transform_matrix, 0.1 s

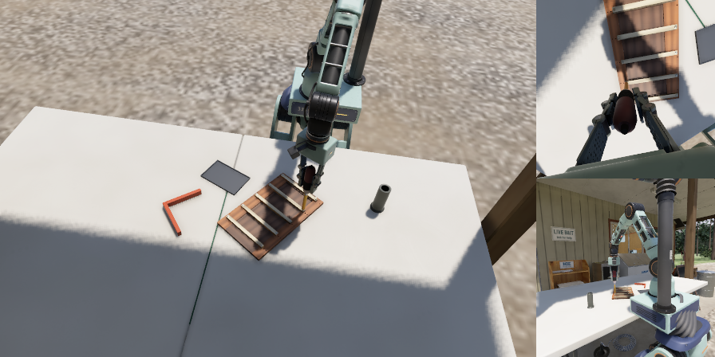R 509 -2 156, 3 -1 -100, -49 -87 -1, 30. Base. Camera 1290 -49 1035, -66 -6 -75, -15 99 5
matrix: 0.870 -0.491 0.033 0.509 -0.492 -0.871 -0.007 -0.002 0.032 -0.010 -0.999 0.156; gripper: 0.030
base: 0.000 0.000 0.000

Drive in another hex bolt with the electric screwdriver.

matrix: 0.870 -0.491 0.033 0.509 -0.492 -0.871 -0.007 -0.002 0.032 -0.010 -0.999 0.154; gripper: 0.001
